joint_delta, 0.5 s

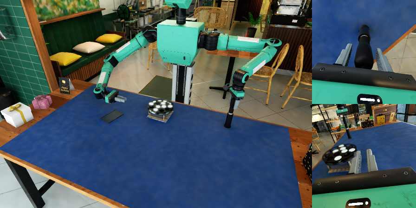R joints 40 47 -58 74 -25 70 -106, 598 -213 168, -2 100 -3, 100 2 0, 14. L joints 84 95 -101 122 -99 75 -31, 382 495 182, 1 -1 -100, -86 -51 0, 56. Torso joints 692. Base. Camera 1598 477 915, -76 -34 -55, -40 91 0

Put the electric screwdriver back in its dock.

R501502500504500499502500 L516511525511520536495500 T498
